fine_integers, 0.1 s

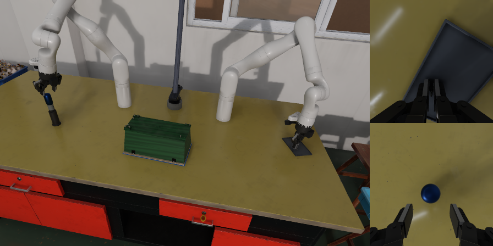R 376 -594 231, -17 -39 -91, -92 40 0, 54. L 267 727 28, 0 0 -100, -73 69 0, 6. Camera 1310 262 809, -81 -11 -58, -17 98 5
37592,-59435,23088,15172,-23050,3360,5390,26696,72670,2827,-12444,28803,-41,588

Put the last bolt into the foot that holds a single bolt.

37596,-59431,23093,15174,-23049,3360,5388,26752,72465,4028,-12452,28808,-54,1
